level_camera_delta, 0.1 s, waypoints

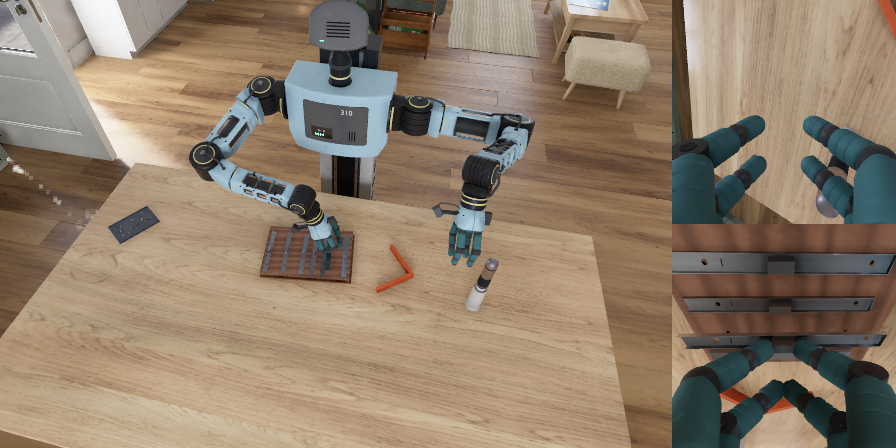R -12 1091 816, 40 92 -2, 8 -1 100, 13, tips 18 -15 131, 19 14 131, -19 5 130, -19 -7 130. L 306 881 621, -10 89 -45, 6 46 89, 28, tips 19 22 131, 19 -22 131, -19 -22 131, -19 22 131. Base. Camera 1166, 0 77 64, 100 1 0

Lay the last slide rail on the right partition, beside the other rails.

R500499500500500500488t500507497i500488495m500492496r500507496 L500500499500500500501t500500500i500500500m500502500r500500501 B500500500
